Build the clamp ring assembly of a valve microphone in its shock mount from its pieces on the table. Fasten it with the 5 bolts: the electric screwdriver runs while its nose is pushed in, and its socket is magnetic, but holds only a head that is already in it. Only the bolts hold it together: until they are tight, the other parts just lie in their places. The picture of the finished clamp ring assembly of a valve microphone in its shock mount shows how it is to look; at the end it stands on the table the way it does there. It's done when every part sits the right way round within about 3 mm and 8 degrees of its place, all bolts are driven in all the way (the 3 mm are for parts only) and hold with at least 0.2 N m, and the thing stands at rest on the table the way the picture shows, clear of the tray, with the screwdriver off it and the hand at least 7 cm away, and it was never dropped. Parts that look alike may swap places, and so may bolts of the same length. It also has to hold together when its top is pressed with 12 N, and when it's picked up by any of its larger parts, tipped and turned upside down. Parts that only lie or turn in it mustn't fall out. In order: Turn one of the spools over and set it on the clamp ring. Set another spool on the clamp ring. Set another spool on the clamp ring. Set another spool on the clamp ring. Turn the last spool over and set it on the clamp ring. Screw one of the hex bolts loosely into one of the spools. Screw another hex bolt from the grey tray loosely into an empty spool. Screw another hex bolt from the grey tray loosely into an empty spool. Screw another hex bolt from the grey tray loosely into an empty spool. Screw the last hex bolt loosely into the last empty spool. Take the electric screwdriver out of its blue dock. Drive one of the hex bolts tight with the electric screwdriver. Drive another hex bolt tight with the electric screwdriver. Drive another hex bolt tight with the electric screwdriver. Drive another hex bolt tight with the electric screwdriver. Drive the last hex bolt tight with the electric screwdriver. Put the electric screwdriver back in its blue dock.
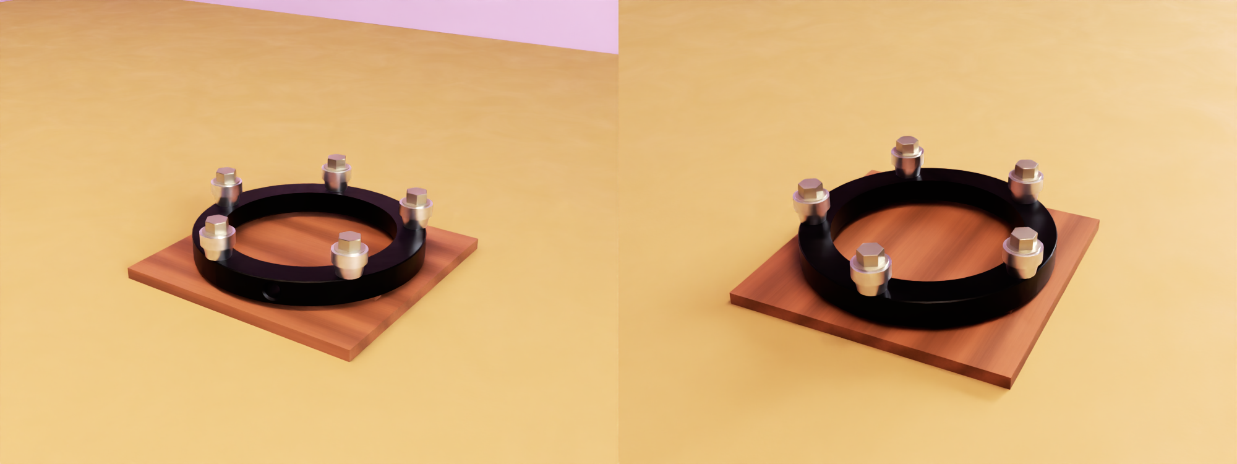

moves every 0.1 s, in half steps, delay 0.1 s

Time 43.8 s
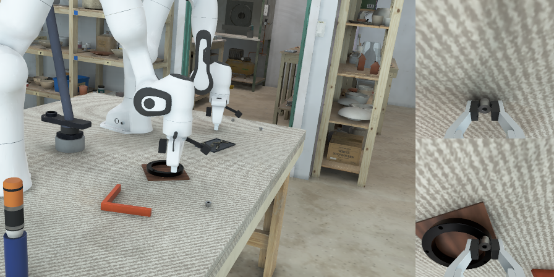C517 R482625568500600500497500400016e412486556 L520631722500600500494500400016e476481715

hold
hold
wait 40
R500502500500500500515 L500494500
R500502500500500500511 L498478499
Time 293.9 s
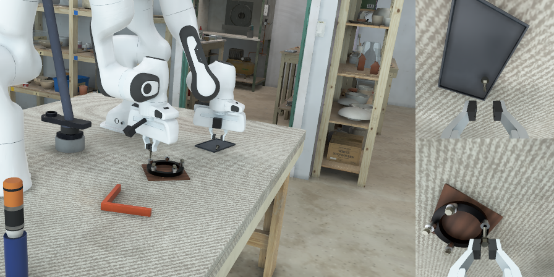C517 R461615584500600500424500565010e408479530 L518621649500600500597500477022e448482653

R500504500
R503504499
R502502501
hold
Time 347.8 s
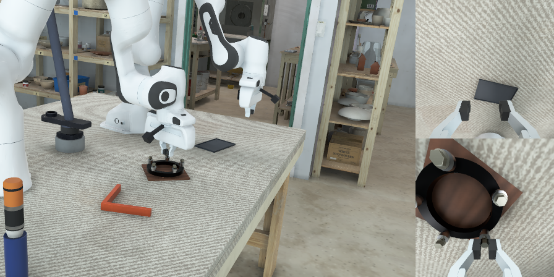C517 R475622593500600500423500564010e419487539 L548598661501600500464500407040e465474699

hold
R500504500500520500500
R500504500500550500500
R500502500500570500500
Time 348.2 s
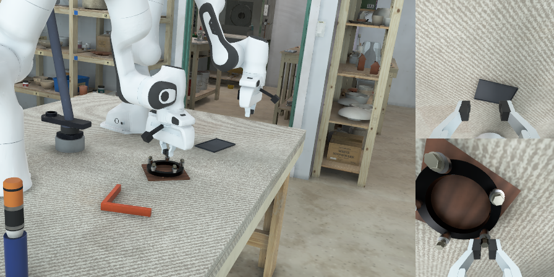C517 R475622593499600500430500572010e419487539 L548598661501600500464500407040e465474699

R500502500500576500500
R499502502500576500500
R500502500500576500500
R500504500500576500500
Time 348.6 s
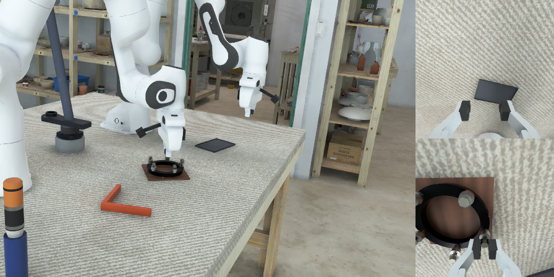C517 R475622593499600500479500598010e417486542 L548598661501600500464500407040e465474699

R500504500498576499500
R500504500498576499500
R500502500500576500500
R500502500501576498500
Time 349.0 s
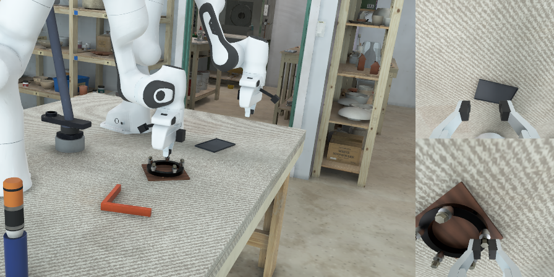C517 R475622593499600500535500594010e415485546 L548598661501600500464500407040e465474699

R500504500498576499500
R500504500498576499500
R500504500500576500500
R498504499500576500500
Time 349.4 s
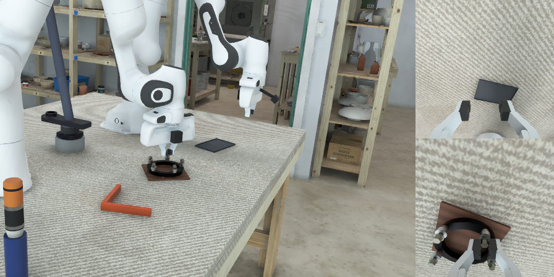C517 R475622593500600500580500560010e414485550 L548598661501600500464500407040e465474699

R500504500500576500500
R500504500500574500500
R500504500500574500500
R498502499500576500500
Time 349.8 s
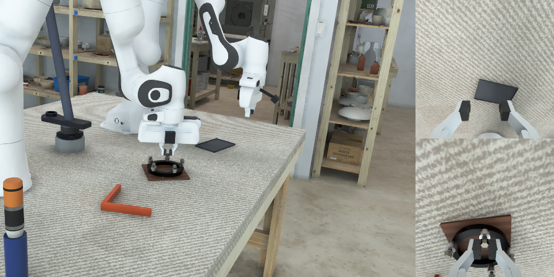C517 R475622593500600500600500508010e412485553 L548598661501600500464500407040e465474699

R498502499500576500500
R500502500500576500500
R500504500499574502500
R500504500499574502500
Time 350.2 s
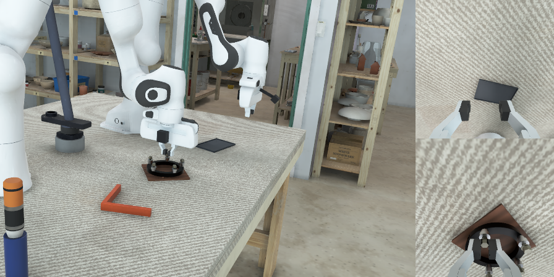C517 R475622593500600500588500453010e410484556 L548598661501600500464500407040e465474699

R498504499500576500500
R498502499500576500500
R498502499500576500500
R498504499499574502500
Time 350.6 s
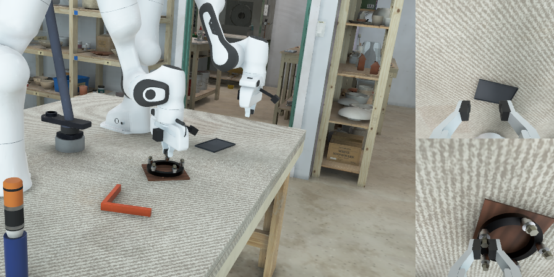C517 R475622593500600501549501413010e408485559 L548598661501600500464500407040e465474699

R498504499499574502500
R498504499499574502500
R498504499499574502500
R498504499499576502500
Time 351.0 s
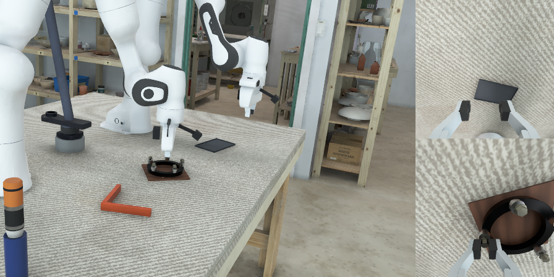C517 R475622593500600500502500400010e406485562 L548598661501600500464500407040e465474699

R498504499500576500500
R498504499498574499500
R498504499499568502515
R500504500499544502507
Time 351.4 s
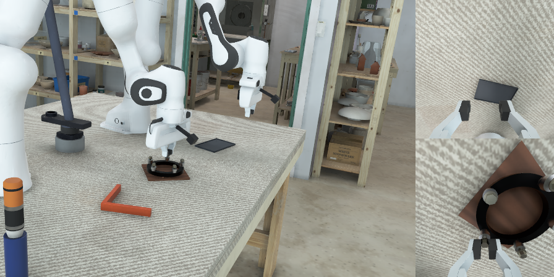C517 R475622593500600500442500418010e404485566 L548598661501600500464500407040e465474699

hold
hold
R500498500500496500500
R500496500500484500500
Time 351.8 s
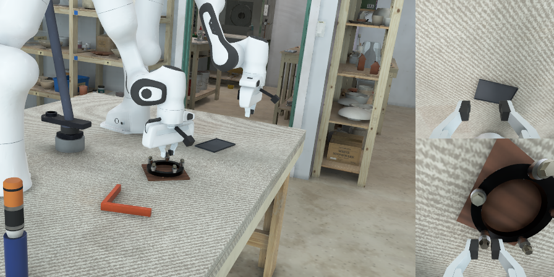C517 R475622593500600500432500427017e403486567 L548598661501600500464500407040e465474699

R500494500500468500500
R500494500500446500500
R500498500500432500500
R500500500500426500500
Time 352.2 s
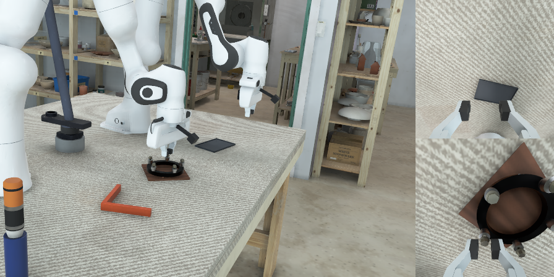C517 R475621593500600499457499410017e404485565 L548598661501600500464500407040e465474699

R500500500502424501500
R500500500502424501500
R500500500500426500500
R500500500500426500500
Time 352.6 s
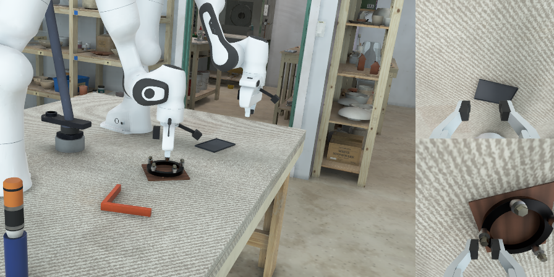C517 R474622593500600500512500401017e406485561 L548598661501600500464500407040e464474699

R502498501500426500500
R500500500500426500500
R499500502502424501500
R501500498502426501500
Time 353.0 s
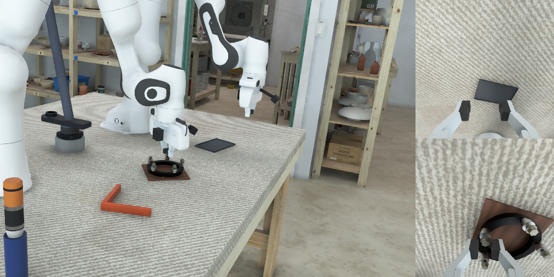C517 R474622593500600499563500422017e408484558 L548598661501600500464500407040e465474699

R501500498500426500500
R500500500500426500500
R499500502502426501500
R500500500502426501500
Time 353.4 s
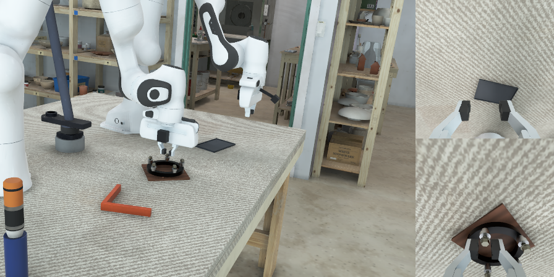C517 R475622593500600500595500468017e411484554 L548598661501600500464500407040e465474699

R500500500500424500500
R500500500500424500500
R500500500500426500500
R500500500500426500500
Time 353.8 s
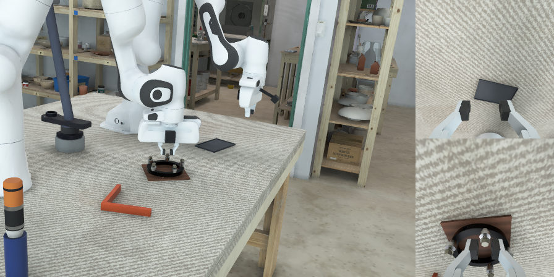C517 R475621593500600500597500524017e413484550 L548598661501600500464500407040e465474699

R500500500502426501500
R500500500502426501500
R501500498500426500500
R500500500500426500491
